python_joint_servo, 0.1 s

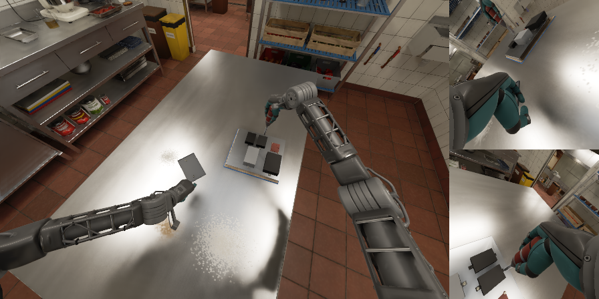R joints 63 25 -45 62 47 -69 12, 737 -216 945, -5 2 -100, 98 20 -5, 27, tips 15 24 124, 23 65 125, 6 67 125, -10 44 56. L joints 55 63 -94 128 18 -50 47, 414 167 792, 14 13 -98, -78 62 -2, 2, tips 17 -35 107, 18 -59 108, 7 -43 74, -10 -40 66. Torso joints 327. Base. Head 0 58. Camera 228 0 1477, 52 0 -85, 0 -100 0
right.servo_j([1.092, 0.439, -0.794, 1.088, 0.821, -1.212, 0.210])
right.gripper.move(0.027)
right.move_thumb(0.015, 0.024, 0.124)
right.move_index(0.023, 0.065, 0.125)
right.move_middle(0.006, 0.067, 0.125)
right.move_ring(-0.010, 0.044, 0.056)
left.servo_j([0.962, 1.100, -1.633, 2.236, 0.318, -0.875, 0.821])
left.gripper.move(0.002)
left.move_thumb(0.017, -0.035, 0.107)
left.move_index(0.018, -0.059, 0.108)
left.move_middle(0.007, -0.043, 0.074)
left.move_ring(-0.010, -0.040, 0.066)
torso.move(0.327)
base.move(0.000, 0.000, 0.000)
head.move(0.001, 1.019)

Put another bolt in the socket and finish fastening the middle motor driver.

right.servo_j([1.095, 0.439, -0.793, 1.087, 0.822, -1.214, 0.209])
right.gripper.move(0.012)
right.move_thumb(0.017, 0.055, 0.113)
right.move_index(0.022, 0.051, 0.120)
right.move_middle(0.006, 0.052, 0.119)
left.servo_j([0.921, 1.050, -1.587, 2.225, 0.275, -1.013, 0.982])
left.gripper.move(0.001)
